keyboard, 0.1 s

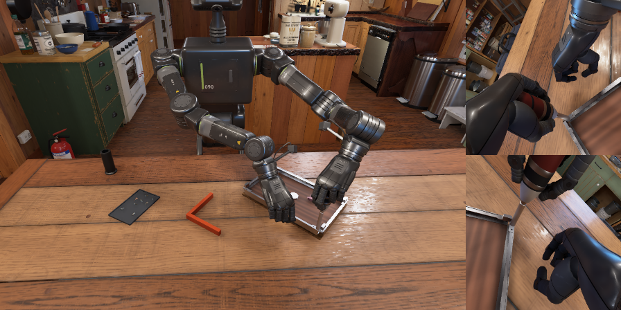R 149 599 583, 7 100 3, 41 0 -91, 4, tips 18 33 106, 18 61 107, 7 43 74, -10 41 66, -22 39 60. L 254 513 562, 3 100 2, 74 -3 67, 26, tips 16 -25 124, 23 -66 125, 5 -65 124, -10 -44 56, -22 -42 51. Base. Camera 658, 0 54 84, 100 0 0

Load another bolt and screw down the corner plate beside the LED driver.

R> x1 L> r2 x15
